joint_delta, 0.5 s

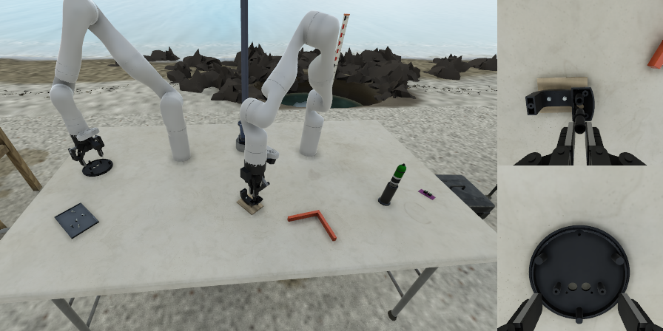R joints -89 35 -11 115 13 31 126, 123 -723 53, 0 -1 -100, 84 -55 0, 78. L joints 33 40 -14 88 11 53 3, 447 -6 116, 0 0 -100, 80 60 0, 11. Camera 1085 -98 741, -78 9 -62, 9 100 2

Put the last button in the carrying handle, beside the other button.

L503510503505503485497489
